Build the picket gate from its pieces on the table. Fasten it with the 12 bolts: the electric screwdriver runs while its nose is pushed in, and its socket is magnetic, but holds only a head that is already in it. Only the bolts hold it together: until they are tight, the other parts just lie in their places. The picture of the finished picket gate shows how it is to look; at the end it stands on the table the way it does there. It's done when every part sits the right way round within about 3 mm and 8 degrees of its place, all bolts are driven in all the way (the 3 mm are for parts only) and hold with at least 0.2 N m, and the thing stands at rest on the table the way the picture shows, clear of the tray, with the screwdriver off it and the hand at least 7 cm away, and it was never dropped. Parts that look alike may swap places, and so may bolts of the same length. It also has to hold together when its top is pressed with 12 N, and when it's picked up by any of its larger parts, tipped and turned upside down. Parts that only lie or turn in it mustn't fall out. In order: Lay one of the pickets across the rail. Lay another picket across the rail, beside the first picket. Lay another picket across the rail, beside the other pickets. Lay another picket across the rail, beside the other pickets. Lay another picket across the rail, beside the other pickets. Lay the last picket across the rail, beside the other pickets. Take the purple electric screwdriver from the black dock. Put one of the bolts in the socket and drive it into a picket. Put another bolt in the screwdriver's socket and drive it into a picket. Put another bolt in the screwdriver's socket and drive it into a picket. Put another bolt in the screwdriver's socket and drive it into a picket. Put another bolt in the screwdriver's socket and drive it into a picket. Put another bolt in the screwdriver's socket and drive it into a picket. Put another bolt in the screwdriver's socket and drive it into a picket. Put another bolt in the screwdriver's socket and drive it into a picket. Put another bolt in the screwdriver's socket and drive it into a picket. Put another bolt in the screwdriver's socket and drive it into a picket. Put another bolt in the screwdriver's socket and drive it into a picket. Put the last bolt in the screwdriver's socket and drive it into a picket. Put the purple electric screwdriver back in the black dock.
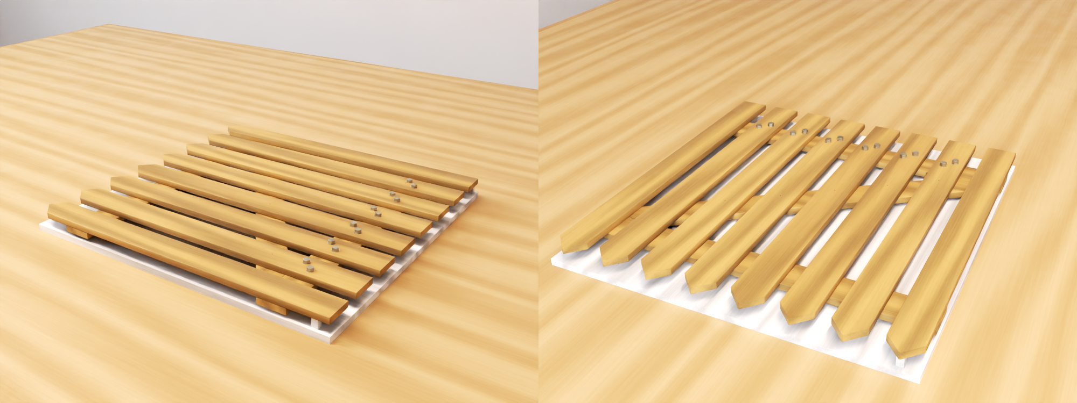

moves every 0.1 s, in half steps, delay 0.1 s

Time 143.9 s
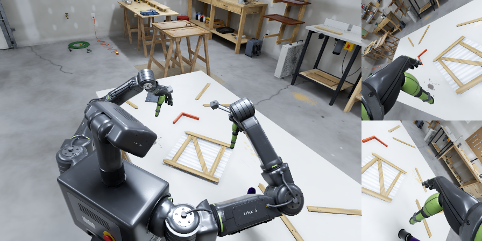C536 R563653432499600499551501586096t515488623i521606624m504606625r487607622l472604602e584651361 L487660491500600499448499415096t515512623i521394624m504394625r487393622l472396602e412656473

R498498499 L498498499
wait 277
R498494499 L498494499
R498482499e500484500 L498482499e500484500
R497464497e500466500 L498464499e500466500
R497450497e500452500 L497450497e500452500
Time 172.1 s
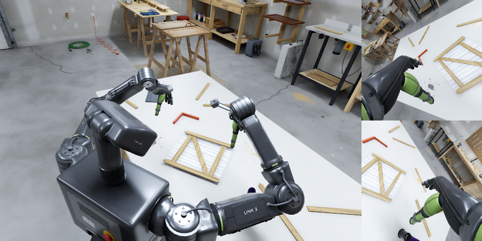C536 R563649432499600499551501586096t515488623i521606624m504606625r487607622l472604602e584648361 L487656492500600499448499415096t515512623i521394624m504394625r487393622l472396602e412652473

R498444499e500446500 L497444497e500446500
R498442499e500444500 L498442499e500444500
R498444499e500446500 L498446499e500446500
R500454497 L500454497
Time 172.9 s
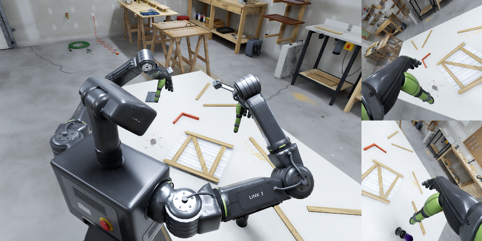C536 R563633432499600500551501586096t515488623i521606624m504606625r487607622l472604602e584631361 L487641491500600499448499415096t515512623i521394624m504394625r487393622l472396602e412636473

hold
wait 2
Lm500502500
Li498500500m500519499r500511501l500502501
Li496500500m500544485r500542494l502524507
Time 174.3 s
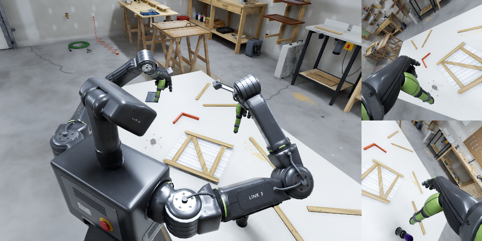C536 R563633432499600499551501586096t515488623i521606624m504606625r487607622l472604602e584632361 L487641491500600499448499415072t515512623i515394624m506457575r490460567l478461560e412636473

Ri497500500m500466493r500476499l501488505 Lr500500499
Ri495500500m501445471r501442481l505457504
Ri495500500m502452457r502441455l507438480
Rm501475462r503464451l505451456
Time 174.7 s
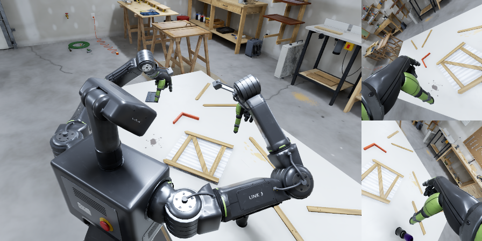C536 R563633432499600500551501586078t515488623i517605624m505558607r488561612l475573609e584632361 L487641491500600499448499415072t515512623i515394624m506457574r490460566l479461560e412636473

Rl503479459
Rm501498493
Rm501499495l500502493
Rr500500498
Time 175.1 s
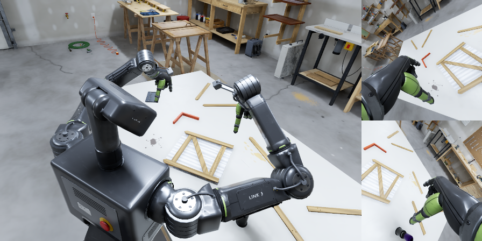C536 R563633432499600500551501586071t515488623i515605624m506543577r490540570l479538563e584632361 L487641491500600499448499415072t515512623i515394624m506457574r490460566l479461560e412636473

Rr500500498l500501497
Rr500500496
hold
hold
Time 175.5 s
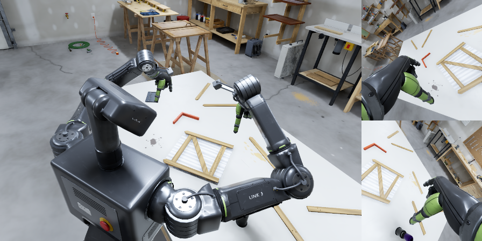C536 R563633432499600499551501586071t515488623i515605624m507543574r490540567l479539560e584632361 L487641491500600499448499415072t515512623i515394624m506457574r490460566l479461560e412636473

R497498500502500501500
R493500502502502504500
R491502505504504508500
R488504508507506514500e501502496
R485506511510508519500
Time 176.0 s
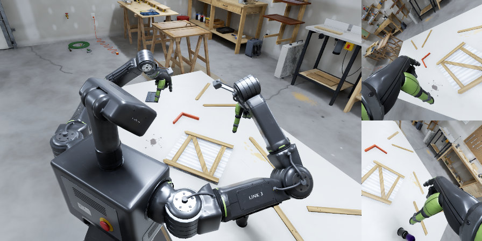C536 R562633433496600501552501586071t515488623i515605624m507543574r490540566l479539560e584633361 L487641491500600499448499415072t515512623i515394624m506457574r490460566l479461560e412636473

R481506513509510523500e502506494
R476506517510514529500e502504494
R474506520512516533500e502506491 L498498499
R469506522512518539500e503510490
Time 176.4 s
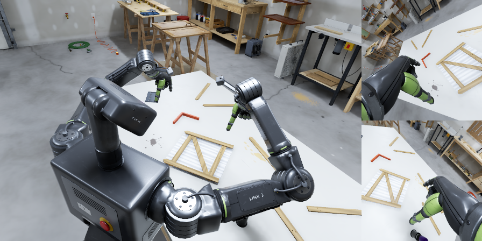C536 R558635436479597509558505581071t515488623i515605624m507543574r490540566l479539560e584633360 L487640491500600499448499415072t515512623i515394624m506457574r490460566l479461560e412636473

R469504522513520544500e503512490
R465500523512522551500e505510488
R465502523510526557500e503514487
R465496523509530562500e504512485
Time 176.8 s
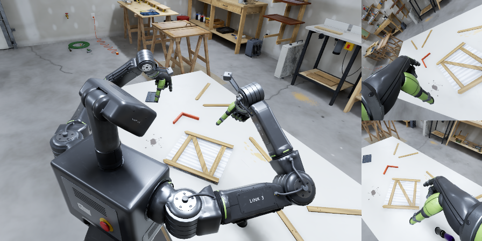C536 R550636442452585521566519573071t515488623i515605624m507543574r490540566l479539560e585636357 L487641491499600499448499415072t515512623i515394624m506457574r490460566l479461560e412636473

R467496522505532566500e504516485
R469488522504532571500e503514487
R474486522500534575500e503514484
R479482522495536581500e503514484
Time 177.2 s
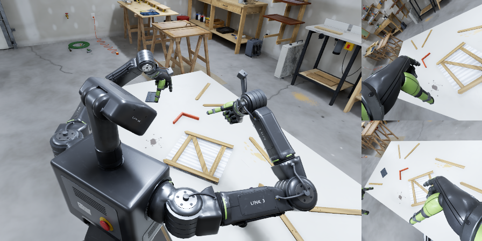C536 R542634448424552539564549559071t515488623i515605624m507543574r490540566l479539560e586638354 L487641491500600499448499415072t515512623i515394624m506457574r490460566l479461560e412636473

R487480523491538586500e502512481
R495482522488538591500e504516480 Le503506500
R502478520485538594500
R510480516481538596500e502518481
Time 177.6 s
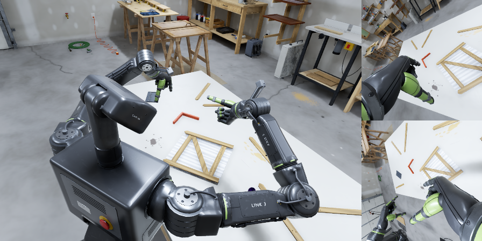C536 R539628454420504560535585540071t515488623i515605624m507543574r490540566l479539560e587641350 L487640492500600499448499414072t515512623i515394624m506457574r490460566l479461560e411636473

R519478515480538600500
R529488516476536602500e501510477
R537492515475532603500
R541496513473532605500
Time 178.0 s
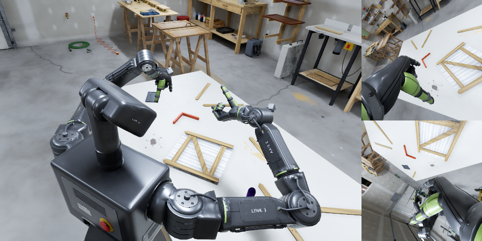C536 R545623459452467582474594523071t515488623i515605624m507543574r490540566l479539560e587644346 L487640491500600499448499415072t515512623i515394624m506457574r490460566l479461560e412636473

R546504510472530606500e502512478
R551506508475528606500
R556510504478526603500
R556512502480524603500
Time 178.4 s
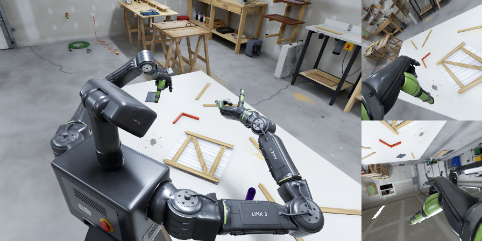C536 R557624462501467594418553519071t515488623i515605624m507543574r490540566l479539560e587646341 L487641491499600499448499415072t515512623i515394624m506457574r490460566l479461560e412637473

R556522502482522601500
R555524499484522598500
R555526496485522594500
R553526492490520590500
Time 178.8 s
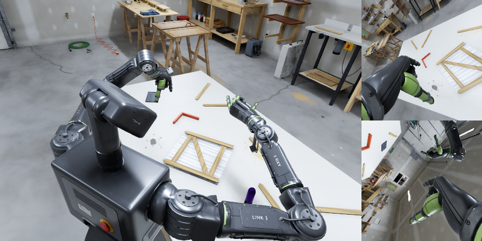C536 R571630463533496594406487532071t515488623i515605624m507543574r490540566l479539560e587647337 L487641491500600499448499415072t515512623i515394624m506457574r490460566l479461560e412637473

R552526491494520586500
R550528489497520580500e497508487
R549526488499518574500
R544526487501518568500e497504487
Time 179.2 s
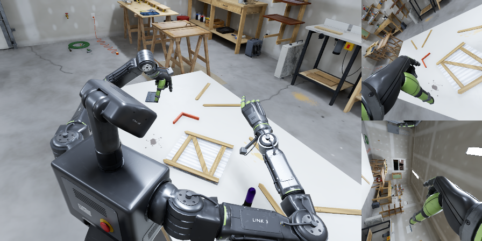C536 R584638461539529588443433547071t515488623i515605624m507543574r490540566l479539560e587649332 L487640491500600499448499415072t515512623i515394624m506457574r490460566l479461560e412636473

R541528487501518562500
R537522486504516555500e499500492
R533522485503514549500
R529518487504514542500
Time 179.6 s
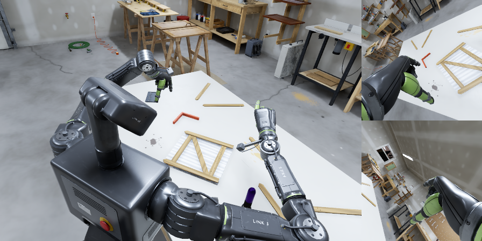C536 R593645458532544584485415551071t515488623i515605624m507543574r490540566l479539560e586649329 L487641491500600499448499414072t515512623i515394624m506457574r490460566l479461560e412636473

R523516488503512534500
R518512491504510527500e500498497
R514508493503508521500
R508504494501506514500
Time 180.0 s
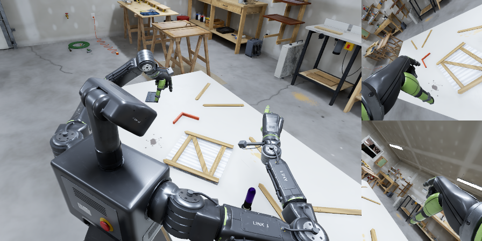C536 R598648456527549583508413549071t515488623i515605624m507543574r490540566l479539560e586650328 L487641491500600499448499415072t515512623i515394624m506457574r490460566l479461560e412636473

hold
R498498499
R498498499500500500500
hold
hold
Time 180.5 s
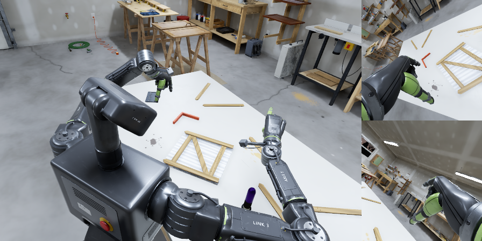C536 R600649455526551582515414548071t515488623i515605624m507543574r490540566l479539560e586650328 L487641491500600499448499415072t515512623i515394624m506457574r490460566l479461560e412636473

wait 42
L500498497
L504496495503502500500e500490500
L509494492504506501500e496476499
L512492489506508502500e493464496
L515494489505508504500e491456495
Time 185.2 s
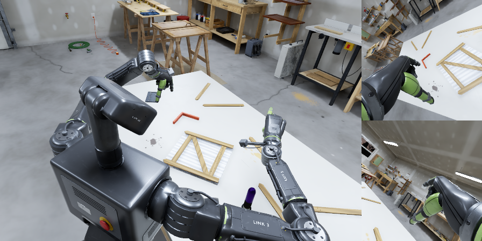C536 R600649456526551582515414548071t515488623i515605624m507543574r490540566l479539560e586649328 L488640491499600501446500416072t515512623i515394624m506457574r490460566l479461560e411634473

L513494487503506503500e488446493
L512494489504504501500e482438490
L505502494502504501500e477442487
L498502499e476440483
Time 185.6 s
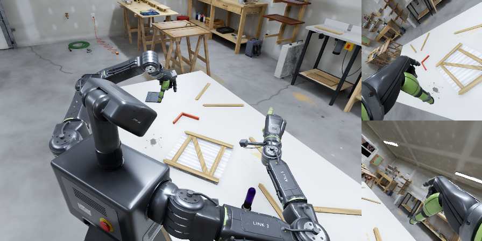C536 R600649455526551582515414548071t515488623i515605624m507543574r490540566l479539560e586650328 L492640488496600504443501418072t515512623i515394624m506457574r490460566l479461560e409623472

L490502502497498500500e472444480
L484502507497494497500e474446478
L481502510495494496500e474454478
L481500510495494496500e477460481
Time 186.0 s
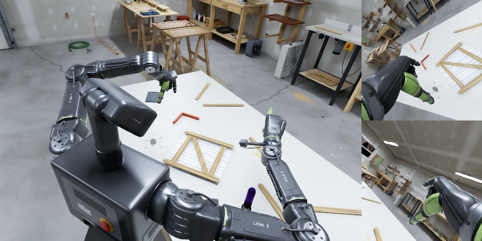C536 R600649455526551582515414548071t515488623i515605624m507543574r490540566l479539560e586650328 L490641489497600502444500417072t515512623i515394624m506457574r490460566l479461560e401608466

L483500512495492496500e480468484
R497496500 L485500509498494496500e486478486
L488500505497496497500
L493496502498498499500
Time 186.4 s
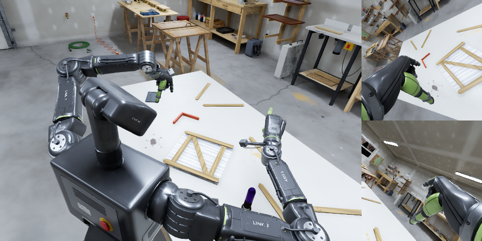C536 R600649456526551582515414548071t515488623i515605624m507543574r490540566l479539560e586650328 L487641491499600500448499415072t515512623i515394624m506457574r490460566l479461560e398603463

hold
hold
hold
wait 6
R502502494497502500500t500511501i500484500 L494502498t500489501i500511501
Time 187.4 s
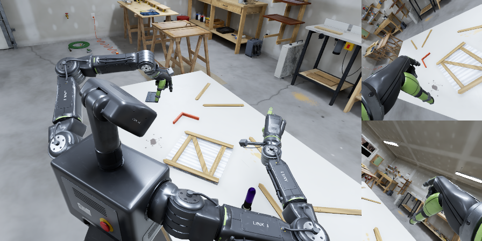C536 R600649456526551582515414548071t515488623i515605624m507543574r490540566l479539560e586650328 L487641492499600499448499414072t515512623i515394624m506457574r490460566l479461560e398603463

R510510485493504502500i500482498 L488508495500504500500
R521522471486510504500t500513500i500485494 L479520494500508500500t500487500i500513499e477508499
R534536455479514506500t500510497i501487484 L471530492500510500500t500490496i500513488
R546548444472518508500t500511490i501489486 L465538492501512498500t500489490i500515483
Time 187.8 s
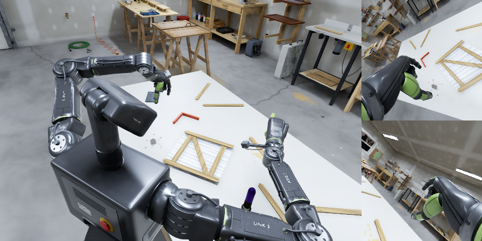C536 R604653451529557577520418554048t515501624i515585620m507543574r490540566l479539560e586648326 L484644491499600499445499417050t515499624i515410624m506457574r490460566l479461560e395604463

R552554439468518510500t500512484i501491491 L461542491501514498500t501488484i501511486
R554556438467518512500t501510486i501498498 L461544491500516500500t501490486i501503493
R555556436467516512500t500506495i500498499 L461546491500516500500t500495492i501503498
R555558436467512515500t500504502i501493498m500500499r500501499l500500499 L462546490500516500500t500497497
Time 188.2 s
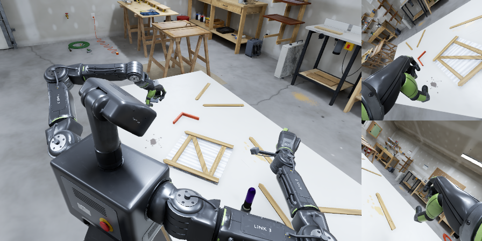C536 R615666438533575557533434567028t516516608i517575608m507543574r490540566l479539560e585642318 L477654489499600500436500423029t516484608i516423608m506457574r490460566l479461560e386611463

R556558438466510516500t500511501i502486495m500500497r500500497l500500497 L462544490498516499500t500498499i500501500
R555560439466508516500t501519496i503482492m500500497r500500497l501500497 L464544491498516499500t500494499i500503499m500500499r500500499l500500499
R554562441466504516500t501516493i502488495m500500497r500500497 L464546491500516500500t501491498i501507498m500500497r500500497l501500497
R554564441465502518500t501493497i498512505m500500502r500500502l500500502 L462546490500516500500t501491498i501508498m500500497
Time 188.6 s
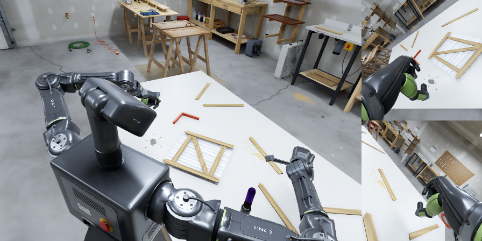C536 R629682422525592532546460580001t517533606i520557601m507543571r490540563l479539557e584639315 L468665487500600500426499432020t516478606i517428606m506457573r490460565l479461559e374621460

R551566441466498516500t500487500i497516506r500500502l500500502 L461544491500514500500t500503501i499498501m500500501r500500501l500500501e460526480
R548568441467494515500i498514505r500500502 L459544490500514500500l500500502
R548568441470492512500m500501501r500500501l500500501 L462544490500516500500
R548570441472488508500e507504529 L462544490500516500500
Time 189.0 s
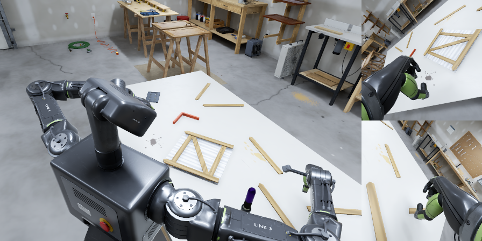C536 R639696410515598512547483587022t517521606i517573607m507543573r490540565l479539559e585640317 L461674485500600500420500440022t516479606i517427607m506457574r490460566l479461559e367625457

R545576442475486505500 L462546490500516500500
R544576443480486499500 L460546488500516500500
R541580443484488494500 L460546488498514499500
R538576444489488488500 L462542490498514499500
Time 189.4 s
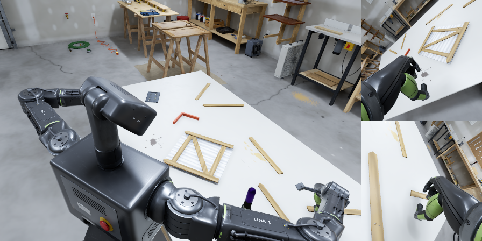C536 R649713398512599496538499592023t517521606i517573608m507544574r490540566l479539560e586642323 L453684483500600500413499450024t516480607i516426607m506457574r490460566l479461559e359631451

R533576447491488485500 L462540490500514500500
R528564456494490485500 L468534492500512500500
R520544470497494487500 L478524495500508500500
R511524483499496492500 L486514499500504500500
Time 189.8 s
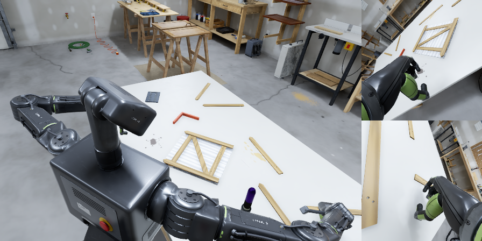C536 R657728387521597492531501595023t517521606i517573608m507544574r490540566l479539560e586650326 L447692481500600499409500458024t516480607i516426607m506457574r490460566l479461559e354635445

R504508493 L493506499500502500500
hold
hold
hold
B499499501
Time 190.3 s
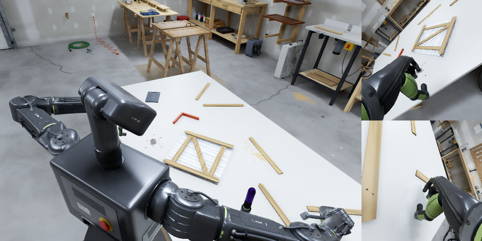C536 R658730386524597492530500595023t517521606i517573608m507544574r490540566l479539560e585652327 L446694481500600499409500460024t516480607i516426607m506457574r490460566l479461559e353636444

B495493510
B488481527
B480468545
B475460557
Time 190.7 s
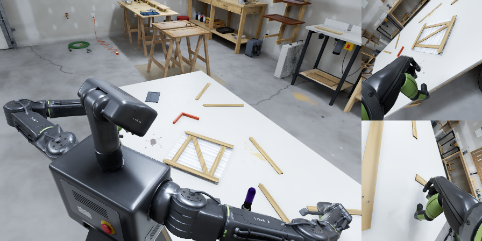C536 R658730392525597493525501597023t517521606i517573608m507544574r490540566l479539560e588652327 L441695476500600499411499455024t516480607i516426607m506457574r490460566l479461559e352636437

B473457560
B474459557
B479467546
B487480530
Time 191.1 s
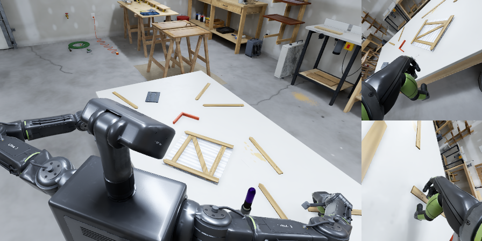C536 R661730406525597498508500600023t517521606i517573608m507544574r490540566l479539560e601652332 L432693451500600500420500440024t516480607i516426607m506457574r490460566l479461559e349636400

hold
hold
hold
hold
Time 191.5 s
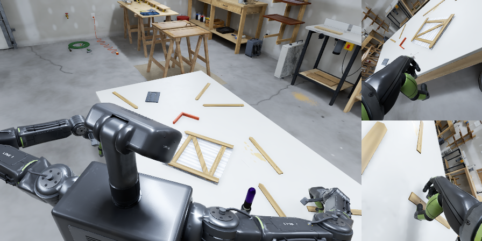C536 R660730411525597498504500600023t517521606i517573608m507544574r490540566l479539560e605652334 L430694448500600499422500437024t516480607i516426607m506457574r490460566l479461559e350636388

hold
hold
hold
hold
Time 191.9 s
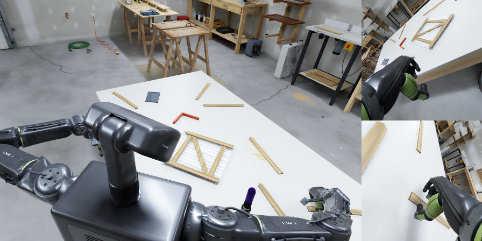C536 R660730410525597499505500600023t517521606i517573608m507544574r490540566l479539560e605652334 L431694447500600500422500438024t516480607i516426607m506457574r490460566l479461559e350636389

hold
hold
hold
hold
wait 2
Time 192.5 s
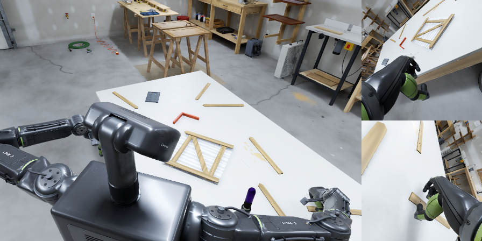C536 R660730410525597498505500600023t517521606i517573608m507544574r490540566l479539560e605652334 L431694448500600499422500437024t516480607i516426607m506457574r490460566l479461559e350636389

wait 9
R498500499
R498504499
R497508497
R498508496
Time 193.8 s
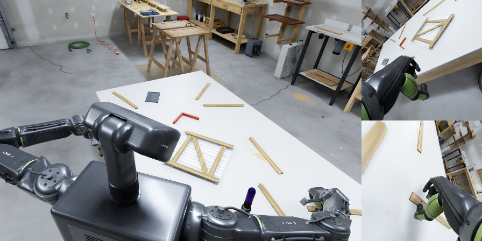C536 R660731410525597499504500600023t517521606i517573608m507544574r490540566l479539560e605653335 L431694448500600499422500437024t516480607i516426607m506457574r490460566l479461559e350636389

R498508496
R497508497
R498508499
R498506499
